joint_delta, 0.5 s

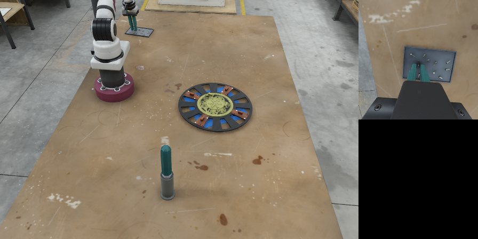R joints -94 60 68 -16 49 4, -32 554 783, 3 17 -98, 98 -17 0, 10. Camera 385 -996 1563, -7 72 -69, 100 10 0

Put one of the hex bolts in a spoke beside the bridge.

R500507503504486505500
